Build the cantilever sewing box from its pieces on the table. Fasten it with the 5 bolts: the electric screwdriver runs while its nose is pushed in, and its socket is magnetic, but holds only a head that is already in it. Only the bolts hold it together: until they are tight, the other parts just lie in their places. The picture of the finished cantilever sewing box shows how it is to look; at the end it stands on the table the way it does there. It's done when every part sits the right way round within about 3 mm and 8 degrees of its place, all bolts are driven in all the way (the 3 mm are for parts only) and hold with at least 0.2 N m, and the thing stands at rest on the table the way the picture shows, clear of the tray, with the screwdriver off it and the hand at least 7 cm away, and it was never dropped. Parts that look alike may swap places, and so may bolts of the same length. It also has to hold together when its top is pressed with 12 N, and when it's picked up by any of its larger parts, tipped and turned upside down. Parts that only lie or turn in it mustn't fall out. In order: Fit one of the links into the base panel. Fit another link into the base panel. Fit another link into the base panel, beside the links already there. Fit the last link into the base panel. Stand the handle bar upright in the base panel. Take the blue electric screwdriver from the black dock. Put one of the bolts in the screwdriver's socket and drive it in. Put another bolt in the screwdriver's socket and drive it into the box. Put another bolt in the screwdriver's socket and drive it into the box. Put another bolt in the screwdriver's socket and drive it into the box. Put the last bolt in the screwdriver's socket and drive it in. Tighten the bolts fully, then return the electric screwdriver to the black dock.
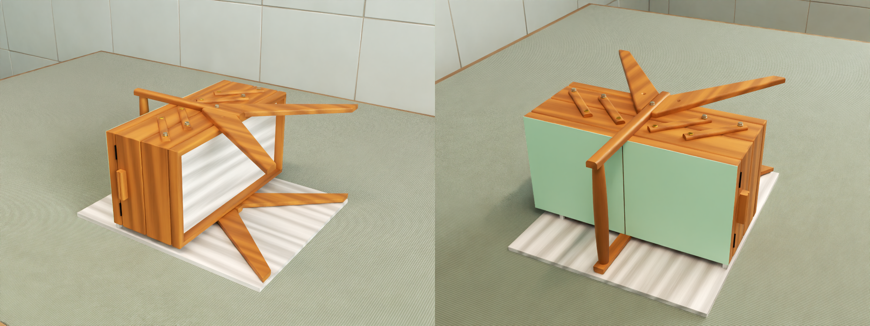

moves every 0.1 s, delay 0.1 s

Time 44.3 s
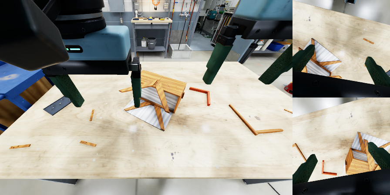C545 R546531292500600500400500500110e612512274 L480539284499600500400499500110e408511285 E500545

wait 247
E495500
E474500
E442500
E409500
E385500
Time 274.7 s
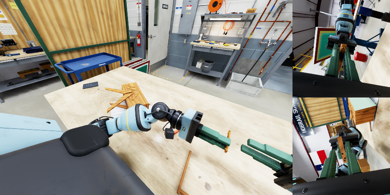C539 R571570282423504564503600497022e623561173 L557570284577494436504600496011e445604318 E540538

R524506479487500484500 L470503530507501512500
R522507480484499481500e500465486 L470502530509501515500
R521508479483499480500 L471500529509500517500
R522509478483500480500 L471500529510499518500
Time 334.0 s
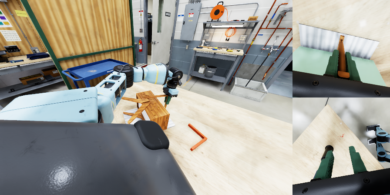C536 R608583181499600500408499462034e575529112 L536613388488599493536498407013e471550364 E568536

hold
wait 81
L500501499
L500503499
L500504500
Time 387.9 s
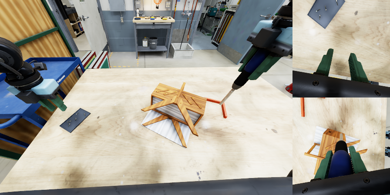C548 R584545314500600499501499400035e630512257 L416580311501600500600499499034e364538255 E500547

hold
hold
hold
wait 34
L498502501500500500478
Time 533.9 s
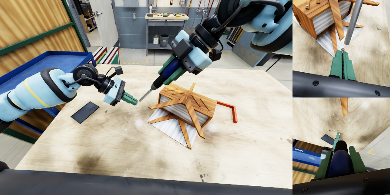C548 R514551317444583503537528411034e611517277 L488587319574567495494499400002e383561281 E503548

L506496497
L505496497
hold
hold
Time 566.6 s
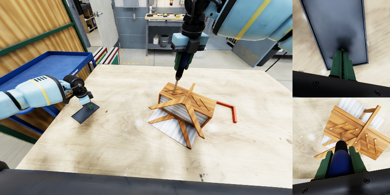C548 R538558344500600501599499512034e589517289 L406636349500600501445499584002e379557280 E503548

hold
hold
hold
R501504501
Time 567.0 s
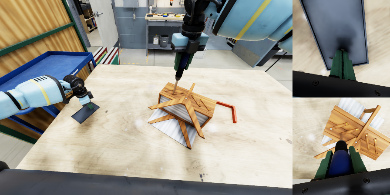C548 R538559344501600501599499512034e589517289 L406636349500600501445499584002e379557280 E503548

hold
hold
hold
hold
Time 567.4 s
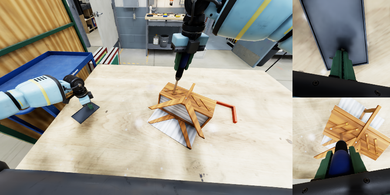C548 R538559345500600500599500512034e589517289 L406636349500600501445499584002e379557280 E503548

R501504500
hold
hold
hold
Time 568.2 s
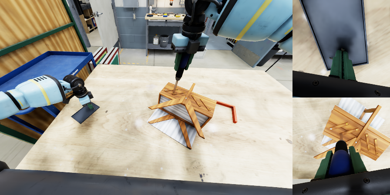C548 R538559344500600501599500512034e589517289 L406636349500600501445499584002e379557280 E503548

hold
hold
hold
hold
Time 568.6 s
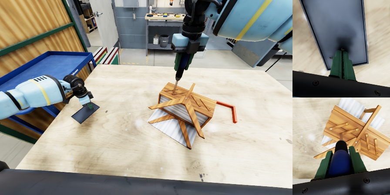C548 R538559344500600501599500512034e589517289 L406636349500600501445499584002e379557280 E503548

hold
hold
hold
hold
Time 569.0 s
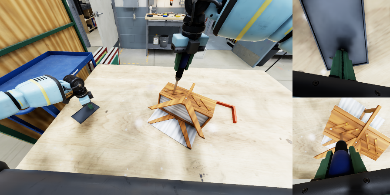C548 R538559344500600501599500512034e589517289 L406636349500600501445499584002e379557280 E503548

hold
hold
hold
hold
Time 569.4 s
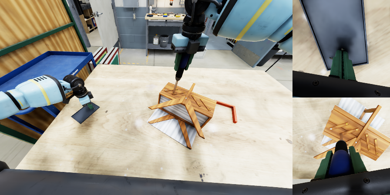C548 R538559344500600501599500512034e589517289 L406636349500600501445499584002e379557280 E503548

hold
hold
hold
hold
hold
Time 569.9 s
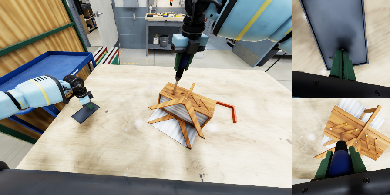C548 R538559344500600501599500512034e589517289 L406636349500600501445499584002e379557280 E503548

hold
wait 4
R501504500
R501506500
hold
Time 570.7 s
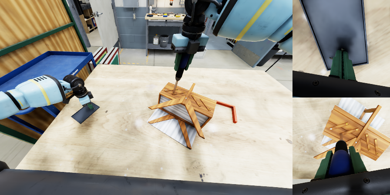C548 R538559344500600501599500512034e589518289 L406636349500600501445499584002e379557280 E503548

hold
hold
R500505500
hold
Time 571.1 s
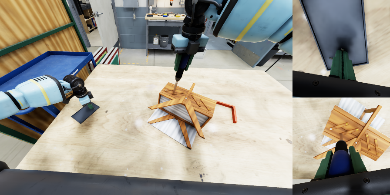C548 R538560344500600501599500512034e590518289 L406636349500600501445499584002e379557280 E503548

hold
hold
hold
R500505500
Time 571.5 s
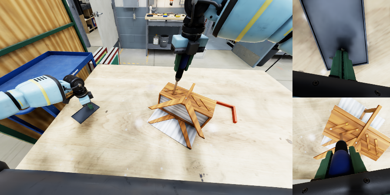C548 R538560344500600501599500512034e590518289 L406636349500600501445499584002e379557280 E503548

hold
hold
R500505500
hold
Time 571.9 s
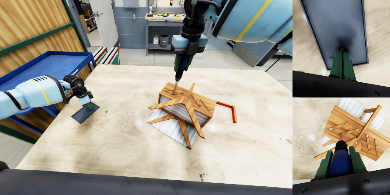C548 R538560344500600501599499512034e590518289 L406636349500600501445499584002e379557280 E503548

R501505500
R501506500
R500506500
hold
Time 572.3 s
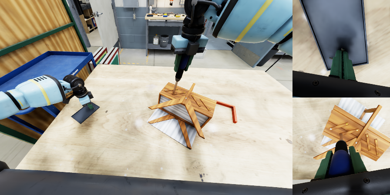C548 R538560344500600501599500512034e590518289 L406636349500600501445499584002e379557280 E503548

hold
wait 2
R500506500
hold
hold
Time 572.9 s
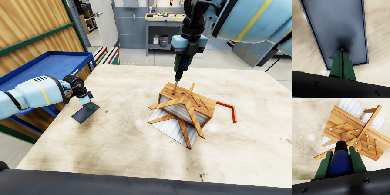C548 R538560344501600501599499512034e590518289 L406636349500600501445499584002e379557280 E503548

hold
hold
R501507500
hold
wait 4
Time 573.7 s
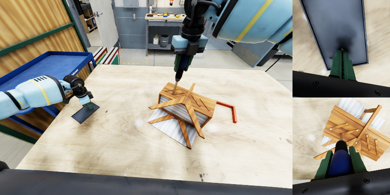C548 R538560344500600501599500512034e590518289 L406636349500600501445499584002e379557280 E503548

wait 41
R500506500
R500499500 L500493501
R500490500 L501482501
R497479496499500502500 L503472500500506499500
R492469489500500506500 L506468496500513497500
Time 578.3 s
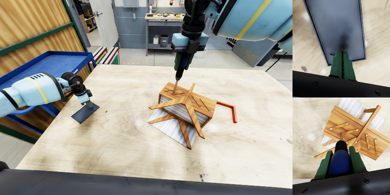C548 R538556343499600500599501512034e589516288 L407629349500600501448499586002e378554278 E503548

R484474481501500512500 L510471494500519496500
R477487475501500518500 L512479494500523495500
R474496472501500521500 L515485495501525494500
R474499470501500522500 L516488494502526494500
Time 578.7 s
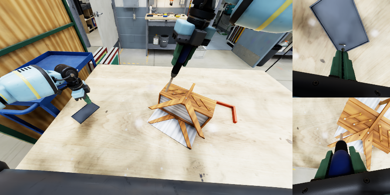C548 R530549335480598502597520512034e595516286 L411619347507600501474501597002e376552277 E503548

R475502470501500521500 L516489492502526494500
R476503472501500519500 L516489492503526494500
R479503477500500516500e517514493 L517492492504526494500e497496497
R483504482500500512500 L518494492504526494500
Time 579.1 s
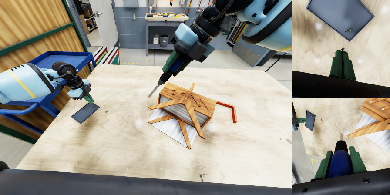C548 R519550323452588504587547513034e607524282 L419614343516599501514497599002e374551275 E503548

R488504487500500508500 L519494492504526493500
R491504490 L518495492505525493500
R495502494500500502500 L518495492506525494500
R498500497 L519496491506525494500
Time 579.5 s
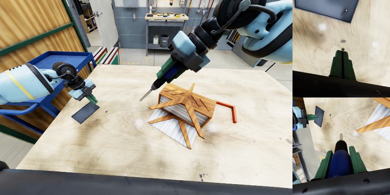C548 R514553318444583504582555513034e610527280 L427612340525597500550487586002e373551274 E503548

L520495492507525494500
L519495492508525494500
L518497492508525494500
L518497493508525493500
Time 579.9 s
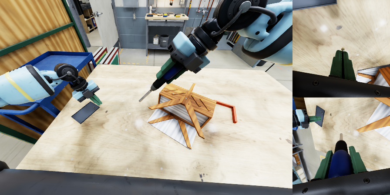C548 R514553317443582504582556513034e610527280 L436610336533594499577473558002e373552273 E503548

L518497493509524493500
L518497492510524493500
L518496491510524494500e499500499
L518495492511523494500
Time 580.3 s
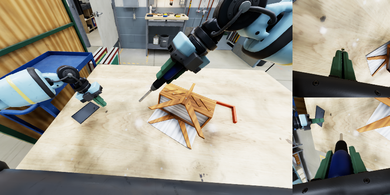C548 R514553317443582504582556513034e610527280 L444608332543590498589459522002e373554273 E503548

L519495492512523493500
L519496492512523493500
L519495492512523494500
L519495493512523494500
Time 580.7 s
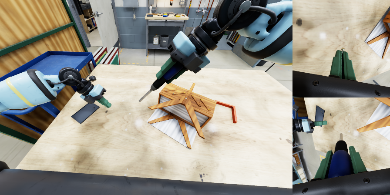C548 R514552317444582504582556513034e611527280 L453606328551586497583450477002e373555273 E503548

L520495492513522493500
L520496491514522493500
L519496492515522493500
L519494494515521493500
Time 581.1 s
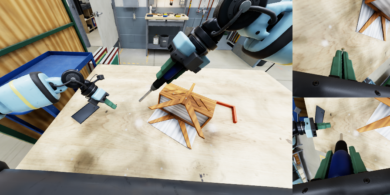C548 R514552317443582504582556513034e610527280 L460604325558582497567451445002e373557273 E503548

L519494494515521494500
L520495494516521494500e504502504
L519495494516520493500
L518493494516520493500
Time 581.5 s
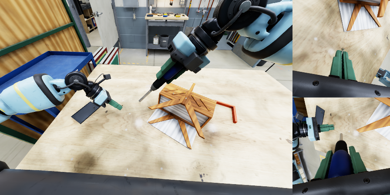C548 R514553317444582504582556513034e610527280 L469602322564577496540462417002e375559274 E503548

L518492495517519493500
L519491496517519493500
L521489496517518494500
L523487495516516494500
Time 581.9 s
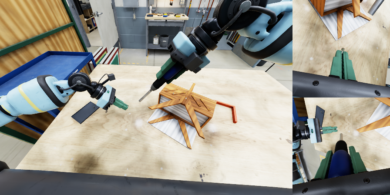C548 R514552317444582504582556513034e611527280 L477598320570571495510483402002e377561275 E503548

L523484496512511495500
L521482497507507497500
L517483497
L512487498501501500500
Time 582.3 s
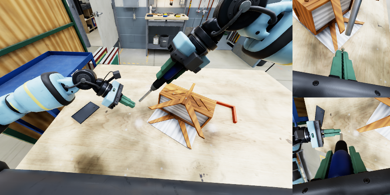C548 R514553317444582504582556513034e610527280 L486591319574567495494499400002e381562279 E503548

L506493499
hold
L499499500
hold
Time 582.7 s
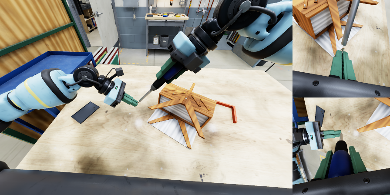C548 R514553317444582504582556513034e610527280 L489588318574567495494499400002e383561281 E503548

hold
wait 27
L502498500
L504497500
L504496501
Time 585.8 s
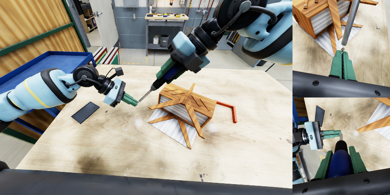C548 R514553317444582504582556513034e611527280 L489588318574567495494499400002e383561282 E503548

L503497500
L502498500
hold
hold
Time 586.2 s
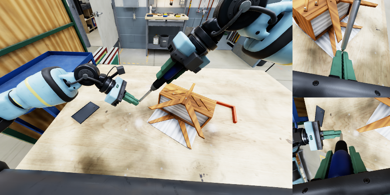C548 R514552317444582504582556513034e610527280 L490587318574568495494499400002e384561283 E503548

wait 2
L500499499
L501500499
L501500500
L501500501
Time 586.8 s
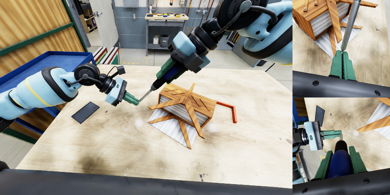C548 R514552317444582504582556513034e611527280 L490587318574568495494499400002e384561283 E503548

hold
L500499501
L499498501
L500498500
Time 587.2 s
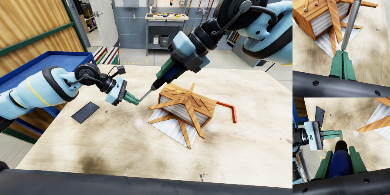C548 R514552317444582504582556513034e611527280 L490587319574568495494499400002e384561283 E503548

hold
L501499499
R500501500501498500500
R499501500506490499500
R499501500512483499500 L501499500
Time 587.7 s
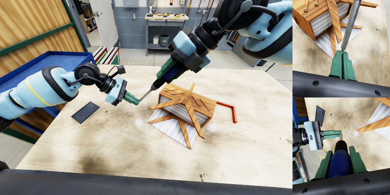C548 R514552317443582504582556514034e611527280 L490586318573568495494499400002e384561283 E503548

R499501499515479499500
R500501499515478499500
R499501500515478499500
R499501500515478499500
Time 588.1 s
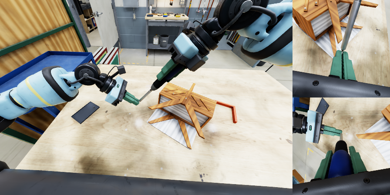C548 R515552318443582504574548548034e610530281 L490587318573568495494499400002e384561283 E503548

R499501500515478499500e500503501
R499501499515478499500 Le499497500
R499500499515478499500
R499499499516478500500
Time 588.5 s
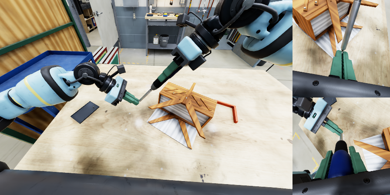C548 R514552317443582504553533578034e610530281 L490586318573568495494499400002e384560283 E503548

R499504500515477500500
R500501500514479500500
R499501500508487500500
hold
